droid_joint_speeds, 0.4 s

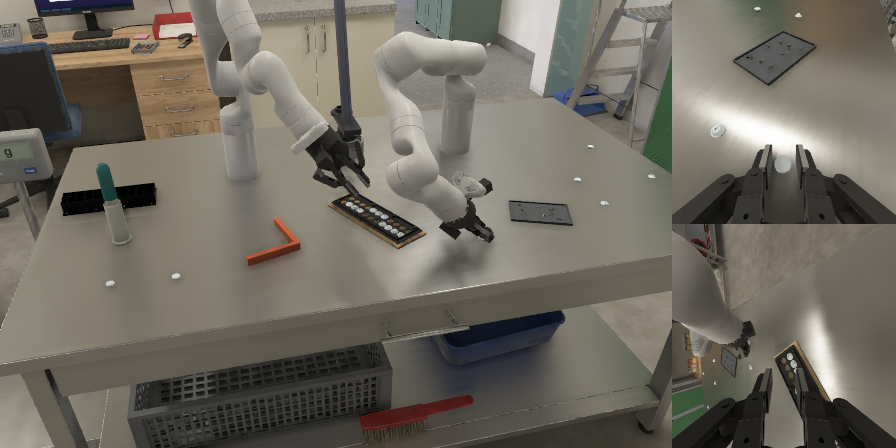R joints -11 28 -27 121 -71 21 43, 495 -96 170, 29 58 -76, -11 -77 -63, 26. L joints 46 75 39 55 -5 88 -128, 553 195 26, -22 67 -71, 95 31 0, 27. Camera 1579 -364 778, -82 17 -54, 21 98 -2

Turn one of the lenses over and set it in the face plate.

[0.00, 0.00, 0.00, 0.00, 0.00, 0.00, 0.00, 0.70, 0.00, 0.00, 0.00, -0.03, 0.00, 0.02, -0.01, 0.70]
